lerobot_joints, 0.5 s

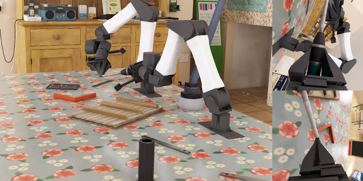R joints -46 -5 131 58 42 10, 274 -331 92, 49 56 -67, 64 29 71, 1. L joints 71 27 131 -70 59 -70, 179 -218 124, -21 -98 2, 33 -5 94, 34. Camera 938 1542 473, -40 -89 -22, -92 40 2
{"right_j1.pos": -45.9, "right_j2.pos": -4.6, "right_j3.pos": 131.5, "right_j4.pos": 58.4, "right_j5.pos": 41.9, "right_j6.pos": 9.9, "right_grip.pos": 2, "left_j1.pos": 71.4, "left_j2.pos": 27.5, "left_j3.pos": 130.9, "left_j4.pos": -69.8, "left_j5.pos": 59.0, "left_j6.pos": -70.0, "left_grip.pos": 46}

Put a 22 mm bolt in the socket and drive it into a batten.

{"right_j1.pos": -46.1, "right_j2.pos": -4.5, "right_j3.pos": 131.7, "right_j4.pos": 57.8, "right_j5.pos": 40.4, "right_j6.pos": 8.9, "right_grip.pos": 0, "left_j1.pos": 71.4, "left_j2.pos": 27.5, "left_j3.pos": 130.9, "left_j4.pos": -69.9, "left_j5.pos": 59.4, "left_j6.pos": -70.1, "left_grip.pos": 33}
